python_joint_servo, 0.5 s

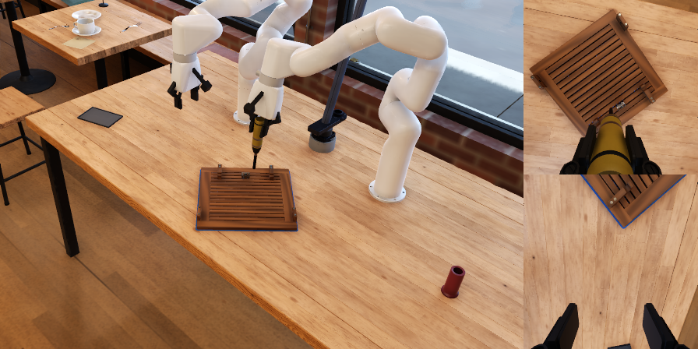R joints -47 -34 45 138 25 69 -112, 411 -301 230, 0 0 -100, 100 9 0, 70. L joints 36 -10 15 129 -9 51 -115, 368 -3 238, 23 -3 -97, 16 -99 7, 33. Camera 1456 942 1137, -61 -52 -60, -68 73 6
right.servo_j([-0.829, -0.589, 0.784, 2.408, 0.433, 1.206, -1.955])
right.gripper.move(0.070)
left.servo_j([0.622, -0.183, 0.258, 2.258, -0.152, 0.894, -2.010])
left.gripper.move(0.033)

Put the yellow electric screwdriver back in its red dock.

left.servo_j([0.508, -0.420, 0.191, 2.437, -0.048, 0.907, -1.583])
left.gripper.move(0.000)
